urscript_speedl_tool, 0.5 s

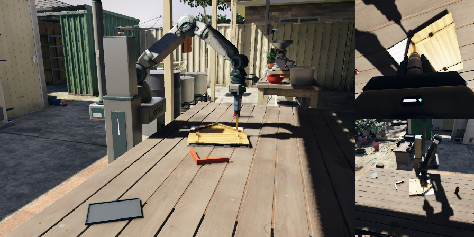R 296 300 1350, 1 100 -1, -52 0 -86, 32. Base. Camera 451, 0 25 97, 100 1 0

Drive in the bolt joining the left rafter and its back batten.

speedl(in_tool([0.001, 0.000, 0.005, 0.00, 0.00, 0.00]), a=5)
rq_move(204)
set_base([0.000, 0.000, 0.000])
